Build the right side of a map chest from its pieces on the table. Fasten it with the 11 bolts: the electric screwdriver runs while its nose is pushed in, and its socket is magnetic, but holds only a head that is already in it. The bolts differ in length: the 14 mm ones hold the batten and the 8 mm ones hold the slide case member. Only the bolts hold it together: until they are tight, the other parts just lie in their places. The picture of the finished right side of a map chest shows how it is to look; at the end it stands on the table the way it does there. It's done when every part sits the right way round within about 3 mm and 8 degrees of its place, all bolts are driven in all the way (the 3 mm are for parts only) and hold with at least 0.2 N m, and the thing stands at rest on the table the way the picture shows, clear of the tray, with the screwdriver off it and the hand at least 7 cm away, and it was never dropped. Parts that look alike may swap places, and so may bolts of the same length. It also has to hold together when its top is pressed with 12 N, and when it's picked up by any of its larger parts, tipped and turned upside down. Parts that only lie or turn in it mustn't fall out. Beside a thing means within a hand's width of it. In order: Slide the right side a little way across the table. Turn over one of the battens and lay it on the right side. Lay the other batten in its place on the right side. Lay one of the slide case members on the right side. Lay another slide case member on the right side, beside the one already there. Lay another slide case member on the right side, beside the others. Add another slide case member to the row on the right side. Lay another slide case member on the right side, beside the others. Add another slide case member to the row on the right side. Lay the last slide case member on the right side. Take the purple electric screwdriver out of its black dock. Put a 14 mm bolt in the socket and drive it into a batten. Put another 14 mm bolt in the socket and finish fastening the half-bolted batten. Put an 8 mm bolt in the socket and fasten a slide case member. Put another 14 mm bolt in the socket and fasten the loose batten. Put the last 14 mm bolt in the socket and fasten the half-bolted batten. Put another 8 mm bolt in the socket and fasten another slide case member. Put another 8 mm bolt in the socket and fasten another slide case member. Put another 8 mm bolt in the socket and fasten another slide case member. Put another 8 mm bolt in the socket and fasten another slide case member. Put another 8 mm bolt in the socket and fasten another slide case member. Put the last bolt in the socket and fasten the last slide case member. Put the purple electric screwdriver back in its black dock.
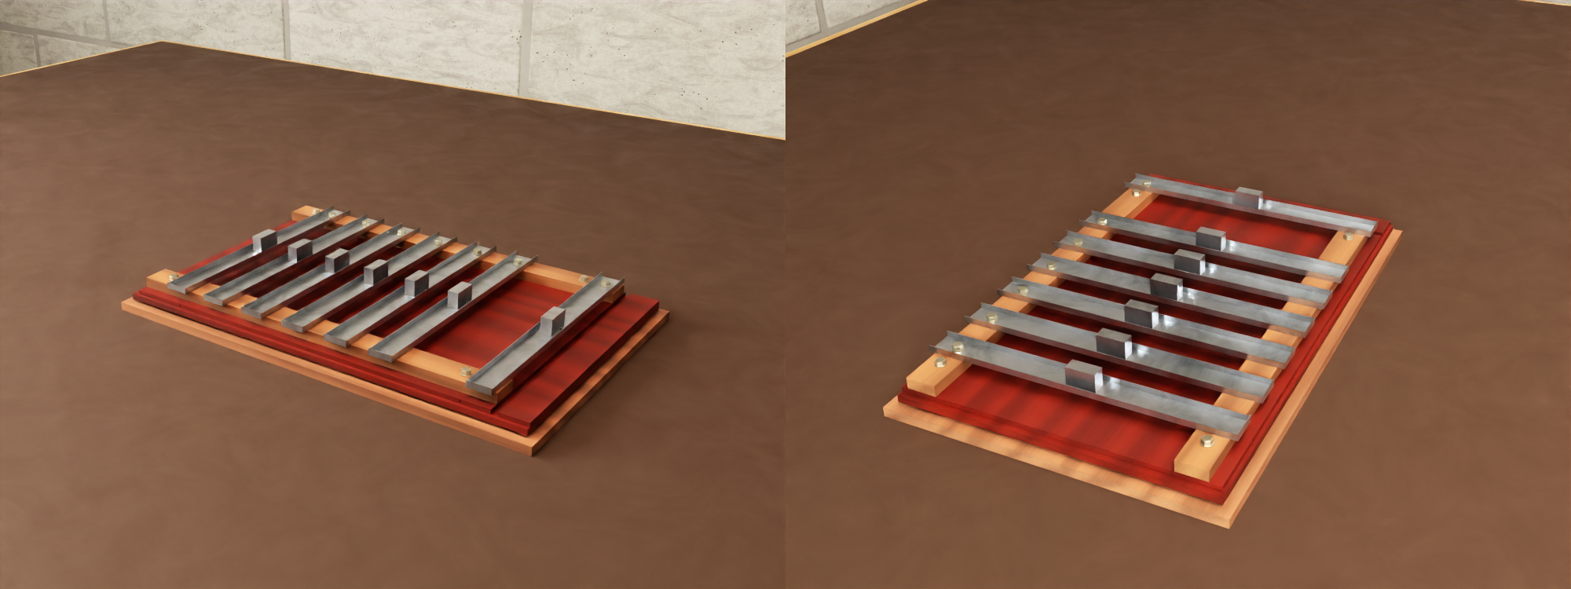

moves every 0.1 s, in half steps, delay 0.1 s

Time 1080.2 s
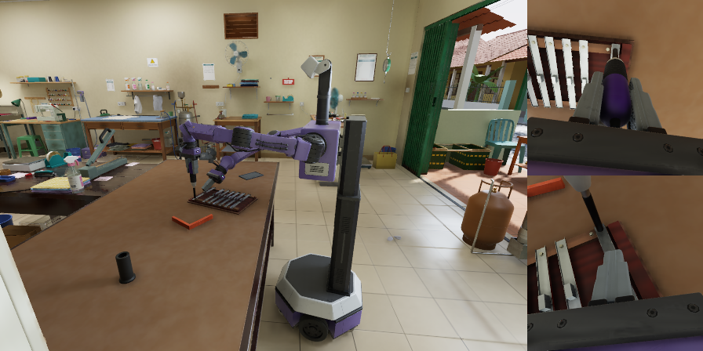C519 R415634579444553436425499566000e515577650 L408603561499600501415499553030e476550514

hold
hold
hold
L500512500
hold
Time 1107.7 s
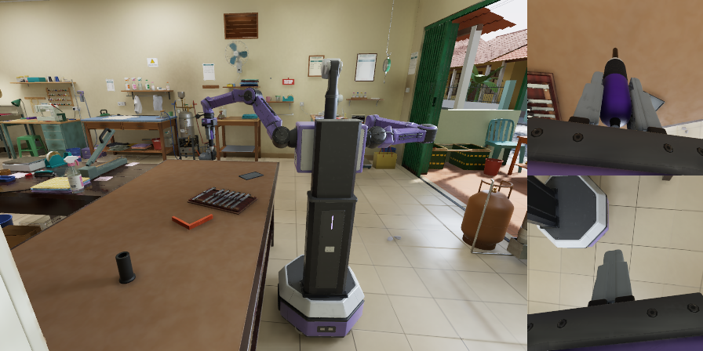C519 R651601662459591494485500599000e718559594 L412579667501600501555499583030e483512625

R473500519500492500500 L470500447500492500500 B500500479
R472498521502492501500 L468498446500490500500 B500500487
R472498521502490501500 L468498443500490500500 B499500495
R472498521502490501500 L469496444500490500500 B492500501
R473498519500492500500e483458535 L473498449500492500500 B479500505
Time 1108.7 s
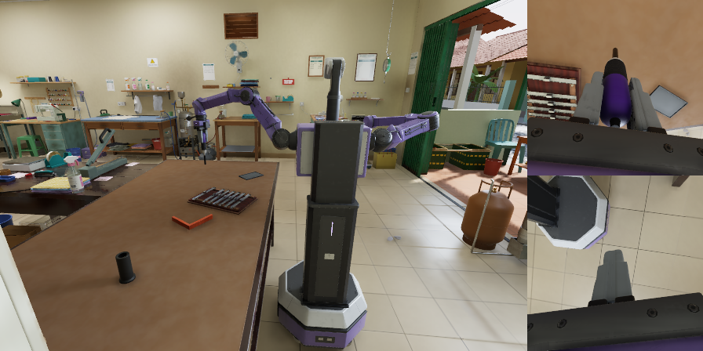C519 R643601649459591491478500597000e711543584 L404579636501600500549499587030e479511602

L497496490500498500500 B431499512
B433499513
B438499512
R504500501 L504498505 B446499511
R506502502 L506498512 B455500508
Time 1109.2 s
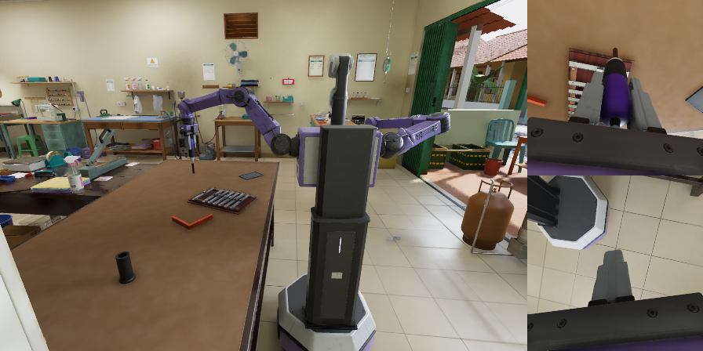C519 R635601618460591489472499596000e707542558 L397579592501600501543499590030e475511563

R509502502500502500500 L507498518499502502500 B467500505
R511502498 L509498522499504502500 B481500503
R511502498 L510498520 B491500502
R510504500498502499500 L508500523498504499500 B489500498
R510502500498504499500 L509500522 B478500495
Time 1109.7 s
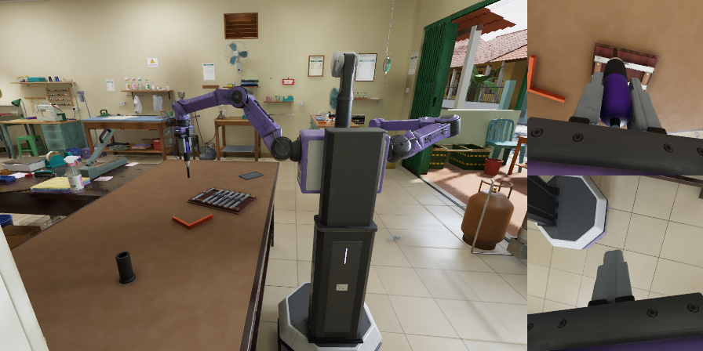C519 R635601604460591489471499596000e707543544 L397579576500600501543499590030e475511547

R511498488500504500500 L509496514 B463500492
R513494480502504501500 L511494506503502500500e508498513 B451500490
R513496482 L511492508503504500500 B442501487
R513498490500504500500 L511496516 B436501485
R510502497 L510498520 B432501485
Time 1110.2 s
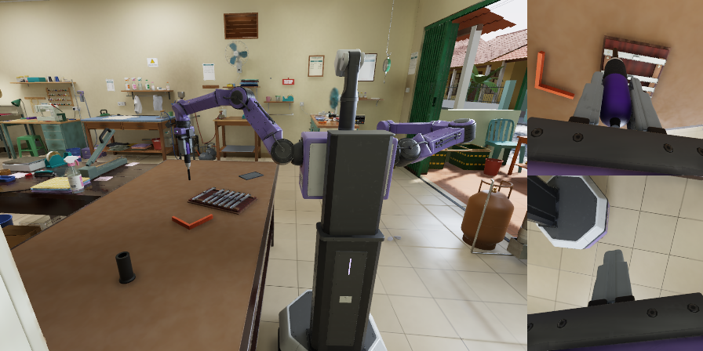C519 R639601582459591490476499597000e709545519 L400579566501600501547499588030e476511533

L506498509 B432501487
L501496498 B435501487
B441501488
R499500504500498500500 L498498496 B450500491
R497502508 L497500498 B461500492
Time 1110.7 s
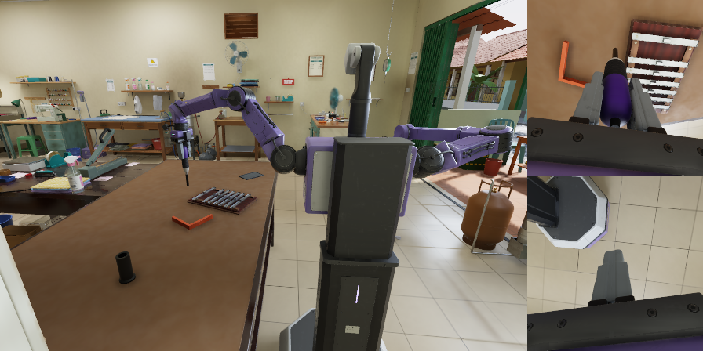C519 R643601546459591493482499598000e709546479 L404579544501600501552499585030e477511507

R493502510 L492500494499498502500 B474500495
R493502510500498500500 L492500494 B487500496
R493502510 L493498490 B493500499
R493502512500498500500 L493500490500498500500 B489500500
R492500507500498500500 L492500487 B479500501
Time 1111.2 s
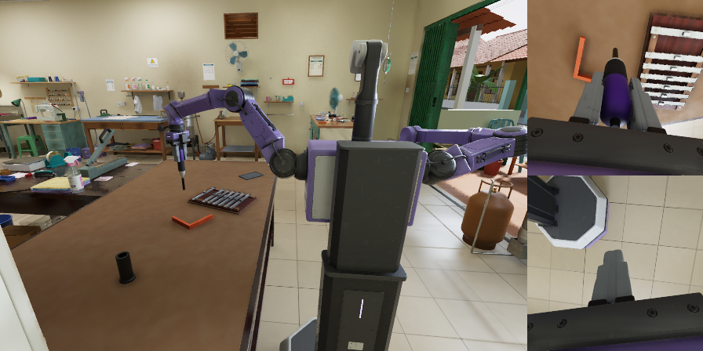C519 R642601534459591493482499598000e708545466 L403579533500600501553499585030e476511495

R495496496 L495496484 B469500501
L498494483 B460500501
L500494493 B452500500
L503496500 B445500500
B438500500
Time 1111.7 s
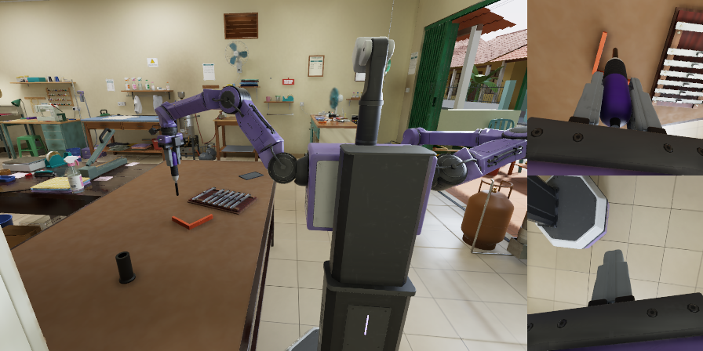C519 R639601519459591493481499598000e706544451 L400579515501600501552499585030e474511478

B433500500
B429500500
B426500500
B424500500
B424500500
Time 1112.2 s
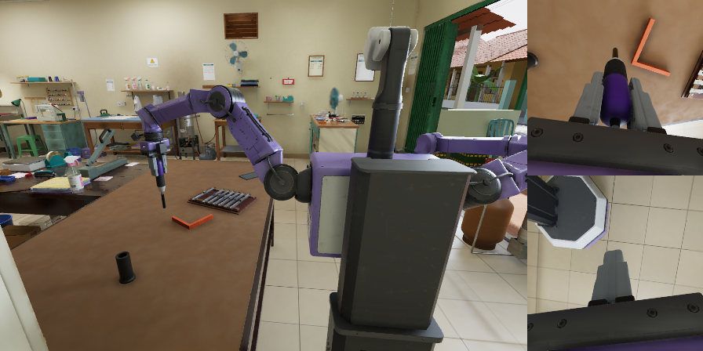C519 R636601485459591493481499598000e702544418 L396579481501600501552499585030e471511444

B426500500
B428500500
B431500500
B436500500
B443500500
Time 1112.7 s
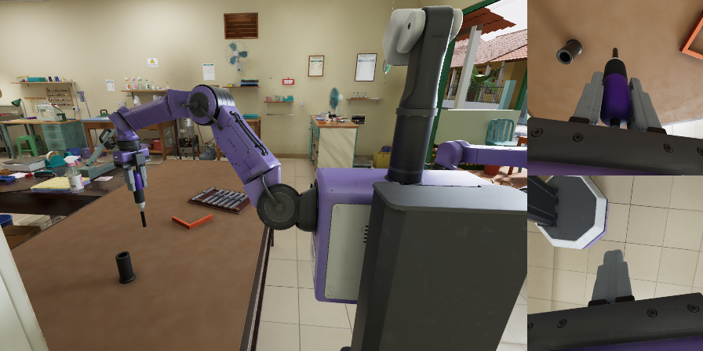C519 R632601448459591493481499598000e698544381 L393579445501600501552499585030e467511408

B450500500
B457500500
B466500500
B475500500
B485500500
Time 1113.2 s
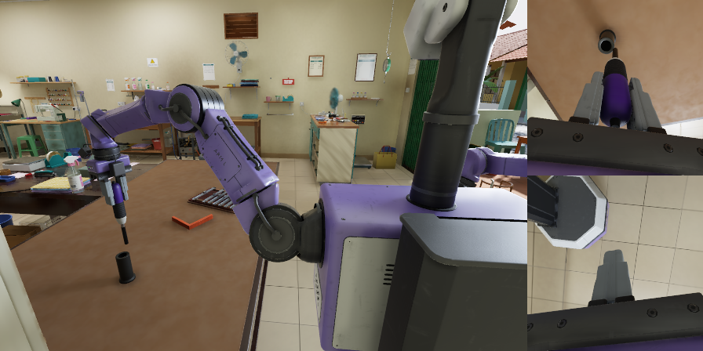C519 R629601424459591493481499598000e696544357 L390579420501600501552499585030e464511384

hold
hold
hold
L501498498
L499496494
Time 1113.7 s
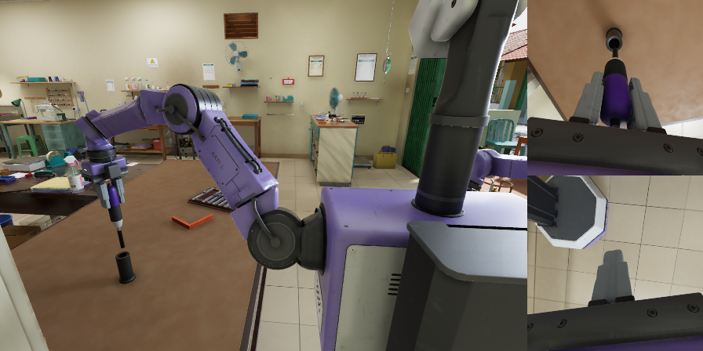C519 R629601421459591493481499598000e696544353 L390579417501600501552499585030e464511380

hold
R500500500
hold
L502498501
L502498501
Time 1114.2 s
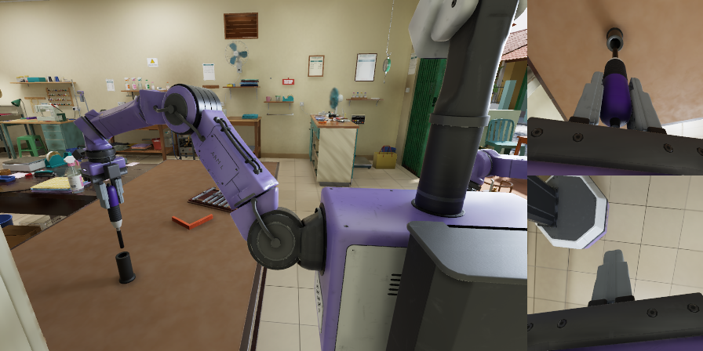C519 R629601421459591493481499598000e696544353 L390579417501600501552499585030e464511380

hold
hold
hold
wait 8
L498504499
L496514499
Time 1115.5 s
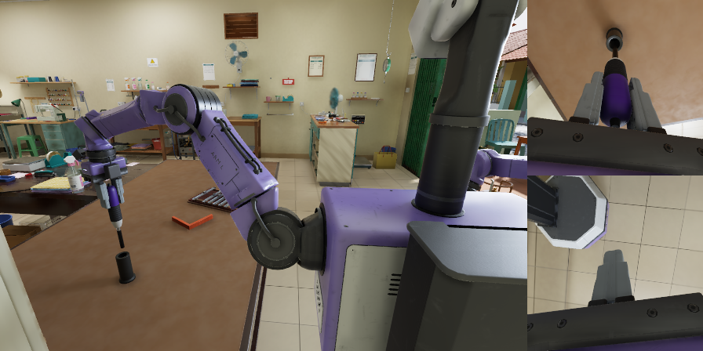C519 R629601421459591493481499598000e696543353 L390579417501600501552499585030e464511380

L493532500
L491546498
L494560498
L498566499
L501566498
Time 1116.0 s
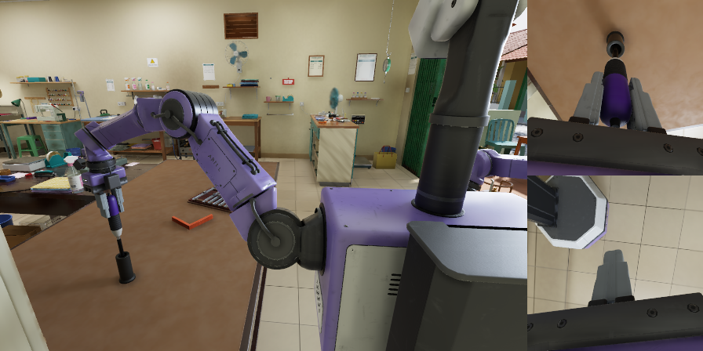C519 R629601421459591493481499598000e696543353 L388588417501600501552499585030e462513381

L501558498
L500548500
L500540500e495514514
L502532501
L502528501
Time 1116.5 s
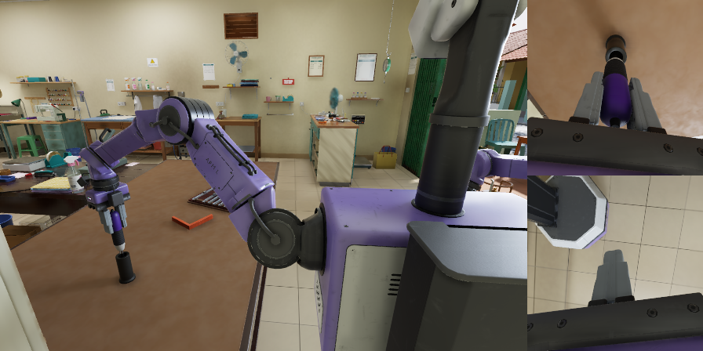C519 R629601421459591493481499598000e696543353 L388600417501600501552499585030e459516383

L503522500
L501518498
L501512498
hold
hold
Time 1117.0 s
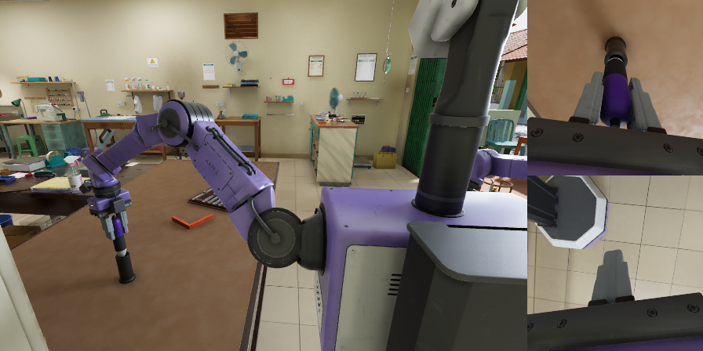C519 R629601421459591493481499598000e696544353 L388604417501600501552499585030e459518384

hold
L500498500
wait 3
L501498498
L501502498
L501508498
L500510500
L500512500
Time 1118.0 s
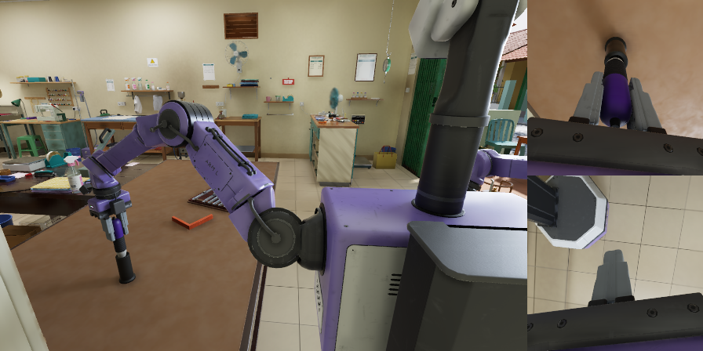C519 R629601421459591493481499598000e696543353 L388605417501600501552499585030e458518384

L500510500
L500510497
L501496498500500500500
hold
hold
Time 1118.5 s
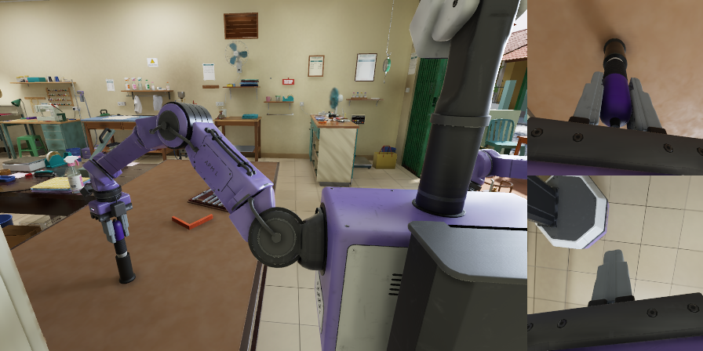C519 R629601420459591493481499598000e696543353 L388607417500600502552499585030e458519384

hold
hold
hold
hold
L500500497498500499528
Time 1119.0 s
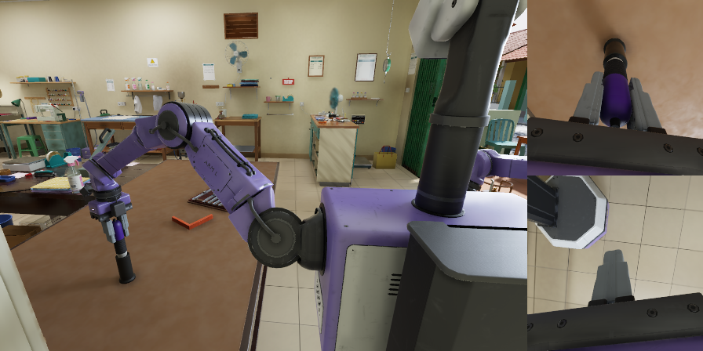C519 R629601421459591493481499598000e696544353 L388607417500600502552498585030e458519384

hold
hold
hold
L500500500
L500492500
L503482500
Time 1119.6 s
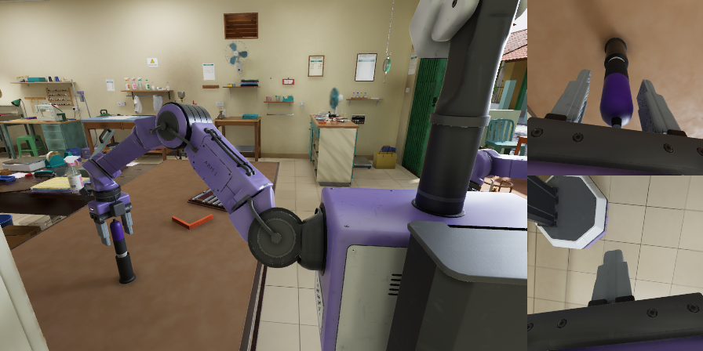C519 R629601421459591493481499598000e696543353 L388607417501600501552499585058e458519384

L503466500
L503450500
L501428498
L505418494
L522422484
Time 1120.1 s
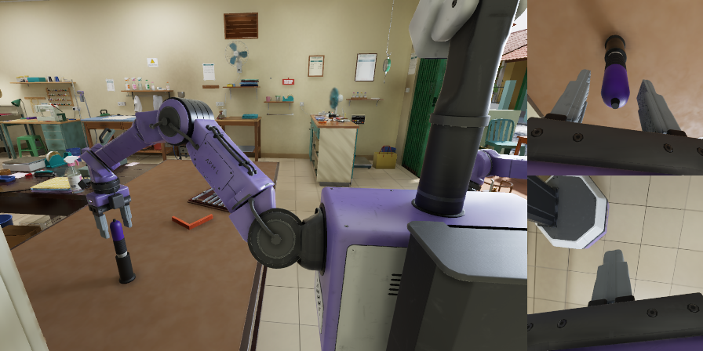C519 R629601421459591493481499598000e696543353 L389599417501600501552499585058e459516383

L544438475e549450482
L562458464
L567476461
L554490468
L533498480
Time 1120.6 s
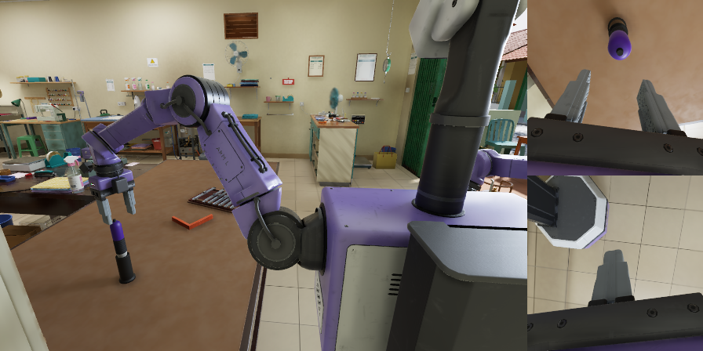C519 R629601421459591493481499598000e696543353 L397587412500600501552499585058e469506378

hold
hold
hold
hold
hold
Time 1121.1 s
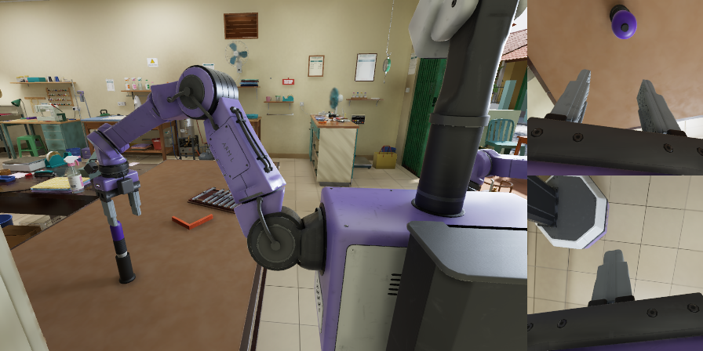C519 R629601421459591493481499598000e696543353 L401587409501600501552499585058e473503376

hold
L500500500
hold
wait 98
R500500500500500500540
R500500500500500500540
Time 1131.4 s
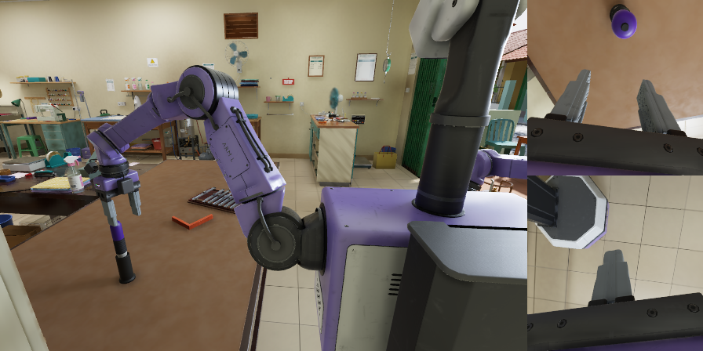C519 R629601421459591493481499598002e696543353 L401587409501600501552499585058e473503376

R500500500500500500540
R500500500500500500520
hold
hold
hold
